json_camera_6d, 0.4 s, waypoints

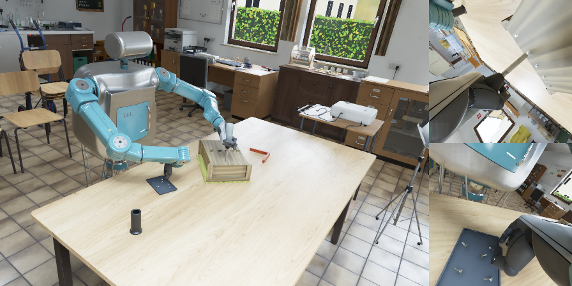R -246 168 1588, -34 85 40, -22 -48 85, 3, tips 17 34 107, 18 60 108, 6 43 74. L 125 8 1555, 91 42 -3, 31 -62 72, 0, tips 37 -65 102, 20 -34 72, 6 -34 71. Base. Camera 841, 10 -91 -40
{"right": {"position": [-0.246, 0.168, 1.588], "rotation": [-0.913, -0.202, -0.355, -0.223, -0.483, 0.847], "gripper": 0.003, "thumb": [0.017, 0.034, 0.107], "index": [0.018, 0.060, 0.108], "middle": [0.006, 0.043, 0.074]}, "left": {"position": [0.125, 0.008, 1.555], "rotation": [-0.279, 0.664, 0.694, 0.312, -0.621, 0.720], "gripper": 0.000, "thumb": [0.037, -0.065, 0.102], "index": [0.020, -0.034, 0.072], "middle": [0.006, -0.034, 0.071]}, "base": [0.000, 0.000, 0.000]}

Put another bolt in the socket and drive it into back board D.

{"right": {"position": [-0.246, 0.168, 1.589], "rotation": [-0.913, -0.201, -0.355, -0.223, -0.484, 0.846], "gripper": 0.003, "thumb": [0.017, 0.034, 0.107], "index": [0.018, 0.060, 0.108], "middle": [0.006, 0.044, 0.074]}, "left": {"position": [0.127, -0.001, 1.551], "rotation": [-0.283, 0.660, 0.696, 0.315, -0.621, 0.718], "gripper": 0.000, "thumb": [0.034, -0.069, 0.100], "index": [0.021, -0.044, 0.054], "middle": [0.006, -0.042, 0.054]}, "base": [0.000, 0.000, 0.000]}
